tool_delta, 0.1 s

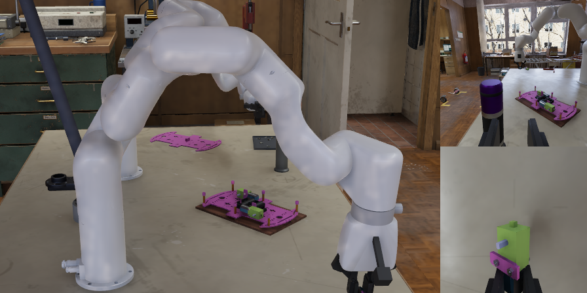R 263 627 1106, -5 99 10, -99 -4 -10, 19. L 148 522 2042, 19 2 -98, -98 2 -19, 30. Camera 709, 0 30 95, 100 0 0

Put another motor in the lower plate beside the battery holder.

R453506490485485483491 L536528513499498501499
